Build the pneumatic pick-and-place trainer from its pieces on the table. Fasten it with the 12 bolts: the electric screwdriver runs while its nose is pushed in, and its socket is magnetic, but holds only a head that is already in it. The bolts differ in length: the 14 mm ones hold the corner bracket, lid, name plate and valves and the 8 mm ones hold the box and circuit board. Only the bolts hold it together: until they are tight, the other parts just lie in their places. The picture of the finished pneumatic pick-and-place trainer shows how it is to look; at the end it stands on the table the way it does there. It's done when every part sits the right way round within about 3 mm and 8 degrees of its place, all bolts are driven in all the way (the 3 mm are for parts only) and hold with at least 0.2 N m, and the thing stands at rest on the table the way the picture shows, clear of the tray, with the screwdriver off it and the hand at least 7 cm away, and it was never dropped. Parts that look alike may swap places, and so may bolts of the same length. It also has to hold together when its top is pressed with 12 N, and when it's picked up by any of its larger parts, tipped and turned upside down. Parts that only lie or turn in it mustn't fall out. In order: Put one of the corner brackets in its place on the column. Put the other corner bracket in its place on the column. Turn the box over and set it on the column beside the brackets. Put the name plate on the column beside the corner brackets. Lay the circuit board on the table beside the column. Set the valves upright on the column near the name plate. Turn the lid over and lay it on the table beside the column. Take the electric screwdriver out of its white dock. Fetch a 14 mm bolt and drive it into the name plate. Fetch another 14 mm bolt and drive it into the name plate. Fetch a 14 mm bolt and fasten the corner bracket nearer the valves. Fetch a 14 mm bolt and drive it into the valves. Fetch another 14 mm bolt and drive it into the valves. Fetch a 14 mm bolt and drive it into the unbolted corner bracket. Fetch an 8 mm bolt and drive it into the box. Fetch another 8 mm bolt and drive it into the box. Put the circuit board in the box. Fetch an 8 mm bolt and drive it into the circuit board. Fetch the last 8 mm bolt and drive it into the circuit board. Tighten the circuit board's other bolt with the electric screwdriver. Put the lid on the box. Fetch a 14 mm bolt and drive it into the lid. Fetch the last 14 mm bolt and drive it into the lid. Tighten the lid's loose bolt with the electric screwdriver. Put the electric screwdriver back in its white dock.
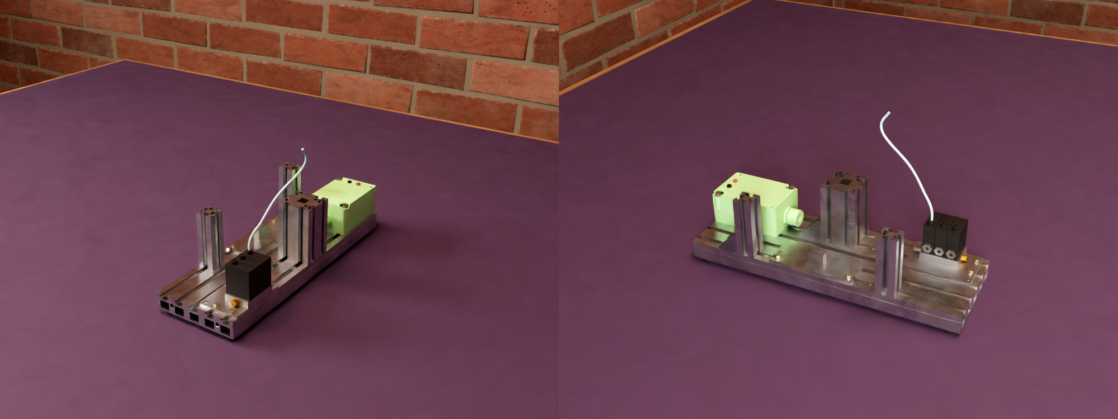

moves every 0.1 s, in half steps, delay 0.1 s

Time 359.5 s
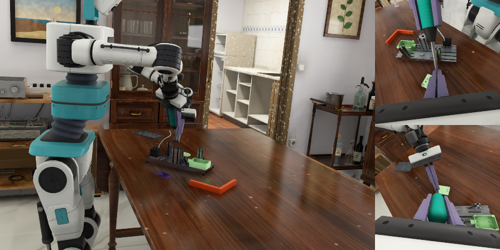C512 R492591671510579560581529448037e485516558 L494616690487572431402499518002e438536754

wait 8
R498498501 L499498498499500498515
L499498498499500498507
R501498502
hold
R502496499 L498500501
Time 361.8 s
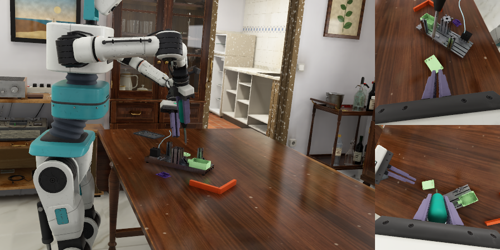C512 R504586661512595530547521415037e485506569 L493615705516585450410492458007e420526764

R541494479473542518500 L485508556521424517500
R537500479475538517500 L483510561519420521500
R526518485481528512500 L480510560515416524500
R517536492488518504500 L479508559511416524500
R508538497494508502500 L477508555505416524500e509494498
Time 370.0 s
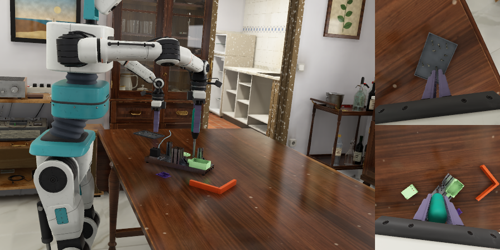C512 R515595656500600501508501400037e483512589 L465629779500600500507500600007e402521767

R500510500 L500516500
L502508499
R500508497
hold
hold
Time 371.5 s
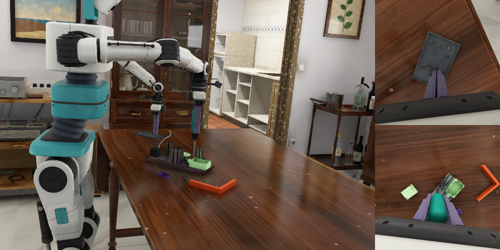C512 R515596656500600501508501400037e483513589 L465633779500600500507500600002e404523767

hold
hold
hold
hold
hold
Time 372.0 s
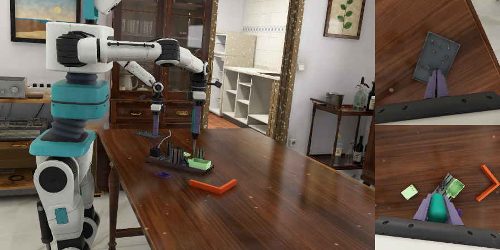C512 R515596656500600501508501400037e483513589 L465633779500600500507500600002e404523767

hold
hold
hold
hold
hold
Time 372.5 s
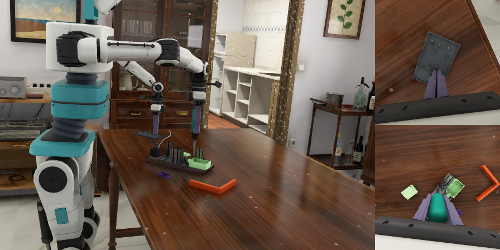C512 R515596656500600501508501400037e483513589 L465633779500600500507500600002e404523767

hold
hold
hold
hold
hold
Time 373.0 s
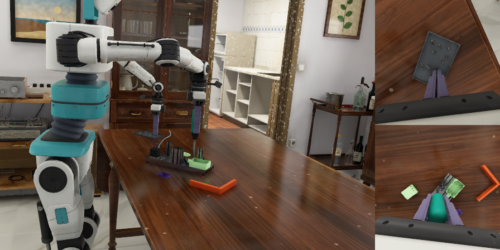C512 R515596656500600502508502400037e483513589 L465633779500600500507500600002e404523767

hold
hold
R499508498
R499508496
hold
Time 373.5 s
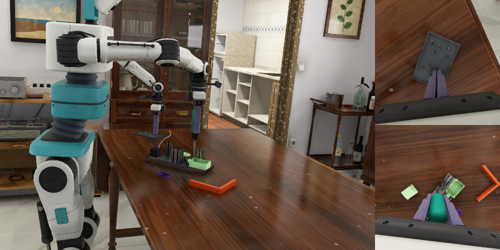C512 R515596656500600501508501400037e483513589 L465633779500600500507500600002e404523767

hold
hold
hold
hold
hold
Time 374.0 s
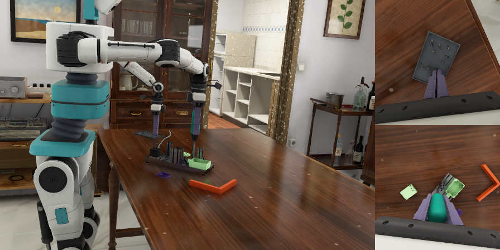C512 R515597655500600501508501400037e483513589 L465633779500600500507500600002e404523767

hold
R500498497499502498500
hold
hold
hold
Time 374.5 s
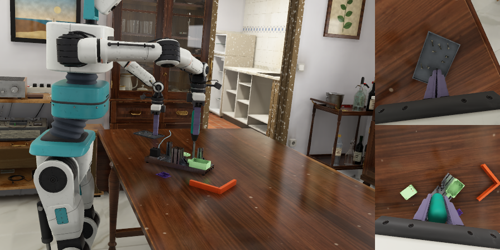C512 R515597655500600501507501400037e483513588 L465633779500600500507500600002e404523767

R500498500
R501500502 L500496500
R502504503 L502486499500502500500
R501508502 L504480495500512500500
R501510502 L506484485500524500500
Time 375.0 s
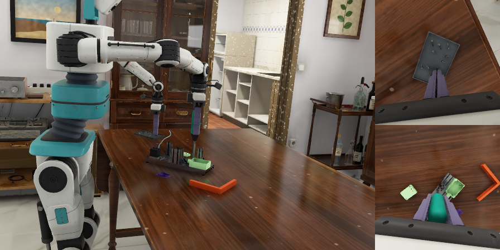C512 R515597656500600501507501400037e483514589 L465632779500600501508499600002e403522767

R500510500 L511490474500540500500
L513494465498556501500
R501508502 L517496457498570501500
L520496450500580500500
L518494448500584500500
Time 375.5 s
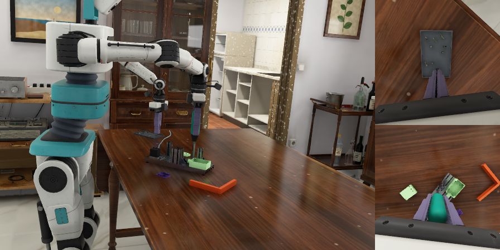C512 R515598656500600501507501400037e483514590 L468628771500600500550500587002e404522767

R501506502 L518494448500584500500
L520494447498584501500
R500508500 L521494449498586501500
L521492449500586500500
L520492450500586500500e522502496
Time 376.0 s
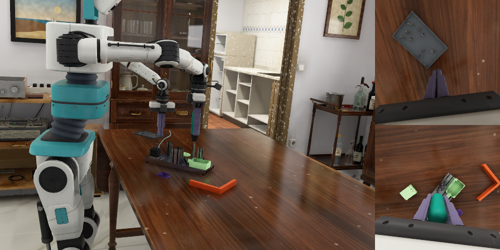C512 R515598656500600500507500400037e483514590 L473627757500600500597500523002e408524766

R502506499 L518494448500584500500
L523494447499584498500
R504506499 L523496447500586497500
L522496450501586494500
R504506502 L522494450503584490500
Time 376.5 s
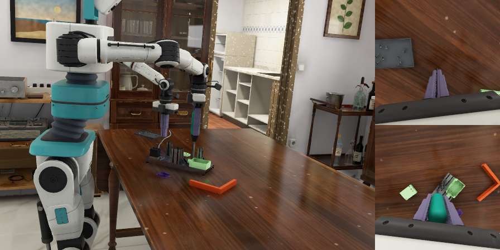C512 R515598656499600501507501400037e483514590 L479625742501600500583499445002e414525765

L523492447502584486500
L523492447502584483500
R501508502 L523494447501582482500e503494500
L524494446499582478500
L528492444497582477500
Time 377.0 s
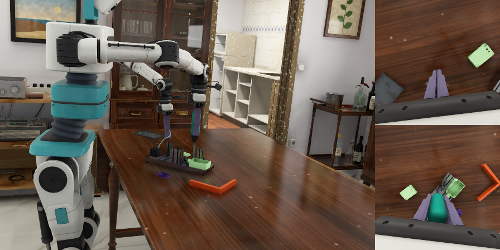C512 R515598656499600500507500400037e483515590 L484623728514599497517495402002e416526765

L525492443495582476500
L522492440489582476500
L518492441486580478500
L518490441483578481500
L516490442479576483500
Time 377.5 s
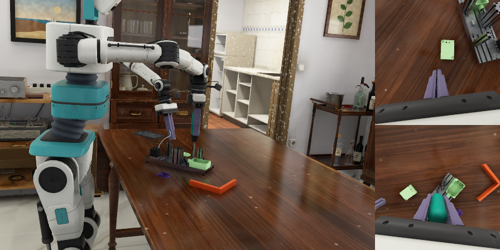C512 R515598656499600500507500400037e483515590 L490620710525592471436493423002e416527765

L514492446476574485500
L510490447475572487500
L509488446475574487500
L507488447475572487500
L505492456477560490500e562530466
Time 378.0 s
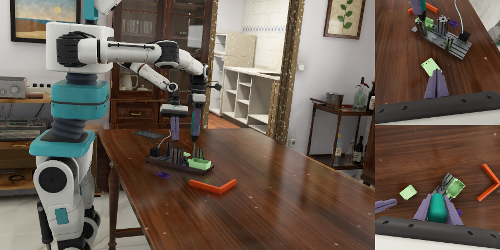C512 R515598656499600500507500400037e483515590 L494618697508581442403493477002e425532761

L503494468481546492500
L503496480488532494500
L502498489495518496500
L499500496499508498500
hold
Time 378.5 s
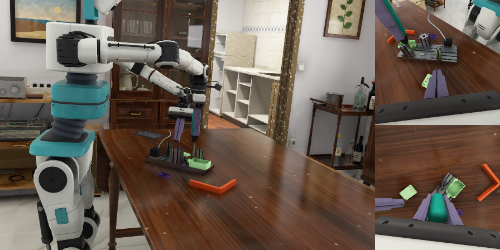C512 R515598656499600500507500400037e483515590 L495616689487571431401499517002e437538754

hold
hold
hold
hold
R503506500
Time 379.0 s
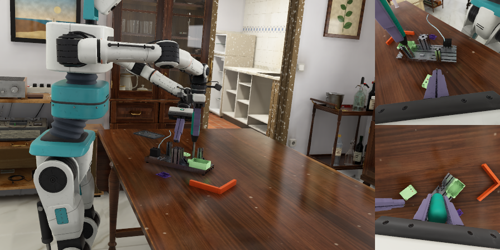C512 R515598656499600500507500400037e483515590 L494616689487571431402499518002e437538754

R503508500
R503510500
hold
hold
hold
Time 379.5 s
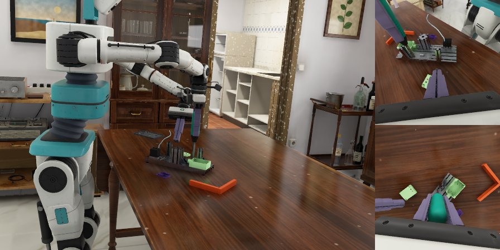C512 R515599656499600500507500400037e483515590 L494616689487571431402499518002e437538754

hold
R501508502
hold
hold
hold
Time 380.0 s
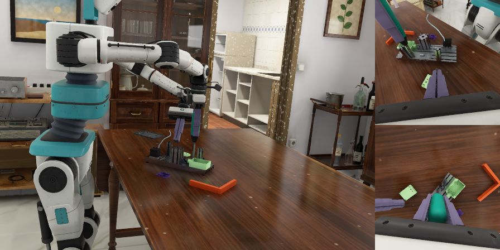C512 R515599656499600500507500400037e483515590 L494616689487571431402499518002e437538754

hold
R503508500
hold
hold
hold
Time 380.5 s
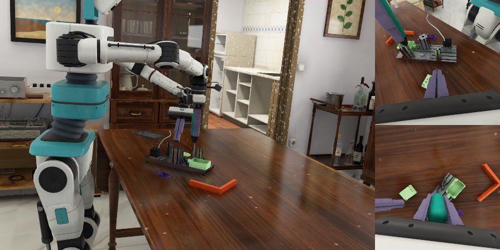C512 R515599656499600500507500400037e483515590 L494616689487571431402499518002e437538754

hold
hold
R503508500
hold
hold
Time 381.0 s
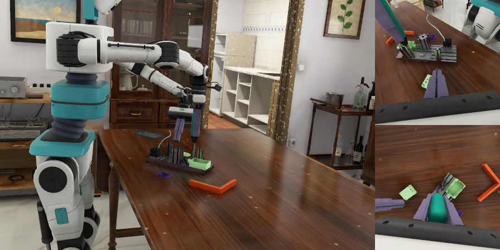C512 R515599656500600500507500400037e483515590 L494616689487571431402499518002e437538754

R501508502
hold
hold
R503508500
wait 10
R501510502
R501512502
R501512502
hold
hold
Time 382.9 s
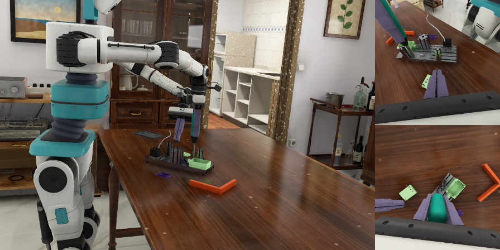C512 R515600656500600500507500400037e483515590 L494616689487571431402499518002e437538754

hold
hold
hold
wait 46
R501502502
R501486502
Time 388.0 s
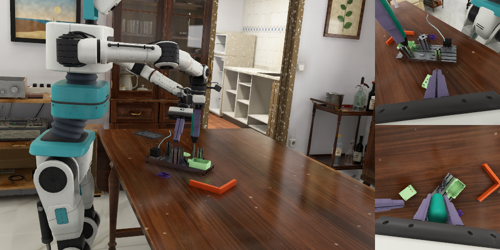C512 R515599656500600500507500400037e483515590 L494616689487571431402499518002e437538754

R497470502506500498500
R489456506510504497500
R473456511522508499500
R453468518534512499500
R441474522544516499500
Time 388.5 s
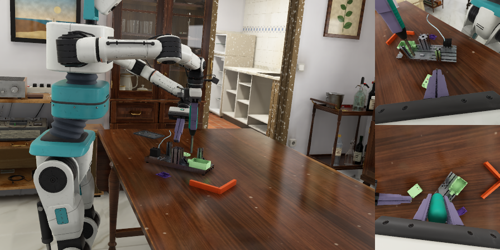C512 R509591658503599517501517401037e485509577 L494616689487571431402499518002e437538754

R434472525552520498500
R434472525550520500500
R439476522546516501500 L500500500
R453488524536512501500
R469506526523508500500
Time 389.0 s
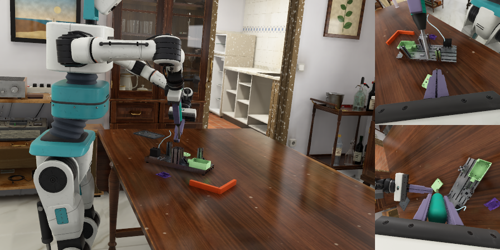C512 R494585664510584553488554417037e484510557 L494616689487571431402499518002e437538754

R484516525513504500500e501520504
R495518519506502501500 Le502500499
R501512512
hold
L497502500
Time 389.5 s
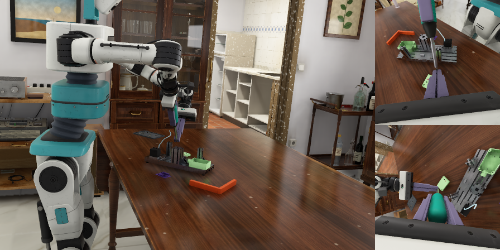C512 R491589669512579560485561422037e485515557 L494616689487571431402499518002e437538753

L500498500
hold
hold
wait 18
R500500503
hold
